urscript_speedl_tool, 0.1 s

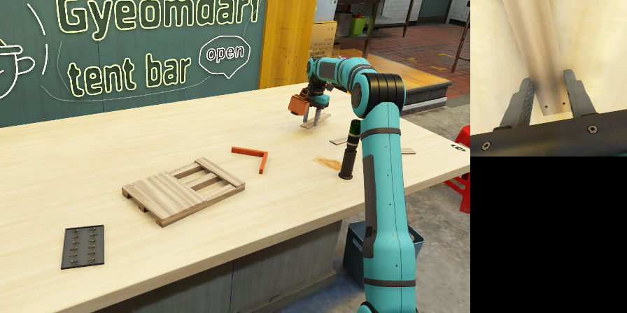R 355 684 1626, -1 100 0, 79 0 -61, 38. Base. Camera 725, 3 47 88, 100 -7 0

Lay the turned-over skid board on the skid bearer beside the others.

speedl(in_tool([-0.052, -0.014, -0.029, -0.06, 0.05, 0.17]), a=5)
rq_move(204)
set_base([0.000, 0.000, 0.00])
